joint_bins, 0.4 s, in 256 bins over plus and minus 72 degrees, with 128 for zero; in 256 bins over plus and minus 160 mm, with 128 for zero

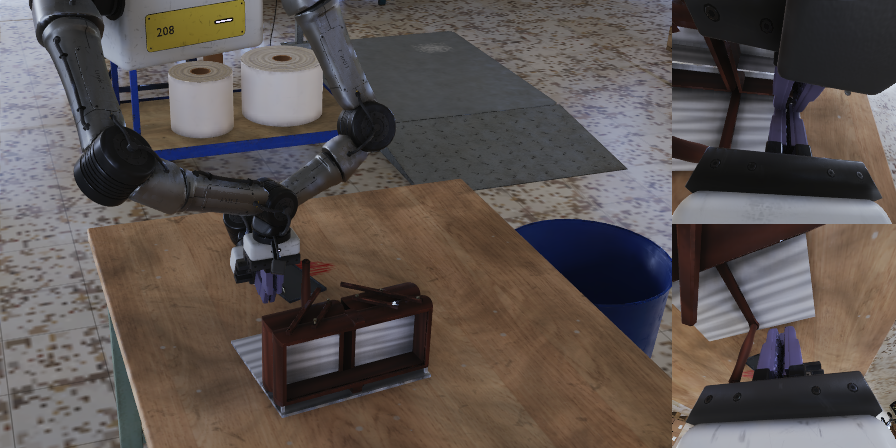R joints 58 14 -112 95 54 -67 -70, 349 -2 160, 0 0 -100, -26 -97 0, 7. L joints 25 20 -104 91 -50 -73 -72, 325 4 129, 89 -23 -39, -25 -97 0, 2. Torso joints 583. Base. Camera 1778 -906 1174, -71 52 -46, 58 81 2

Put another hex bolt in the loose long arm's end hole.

128 128 128 128 128 128 128 0 128 128 128 128 128 128 128 38 128 128 128 128
